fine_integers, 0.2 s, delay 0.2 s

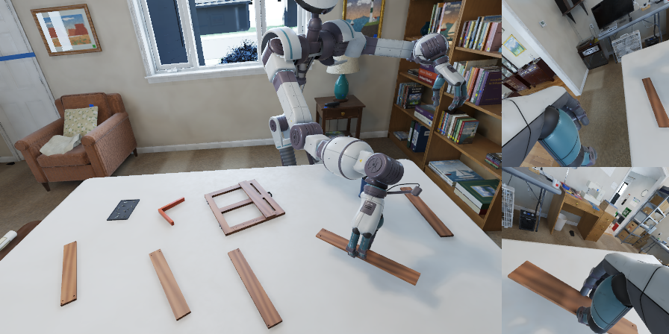R 885 -495 95, 0 0 -100, 25 -97 0, 24, tips 21 39 152, 30 81 153, 6 86 154. L 660 246 335, 0 0 -100, -100 1 0, 45, tips 21 -25 153, 30 -91 155, 6 -91 154. Base. Camera 1269 -1062 760, -77 41 -49, 51 86 -9
88549,-49516,9483,-31170,-3914,13,2434,2147,3861,15175,3000,8096,15342,569,8573,15411,66034,24556,33482,22064,-22318,-19,4507,2096,-2524,15337,2970,-9072,15458,598,-9071,15415,0,0,0

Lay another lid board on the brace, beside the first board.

88516,-49550,9520,-31163,-3915,4,956,2426,6251,14285,2976,6631,14855,569,7650,15096,65991,24516,33527,22073,-22324,-25,4564,2090,-2456,15335,2966,-9095,15462,600,-9093,15422,-3473,-5722,230
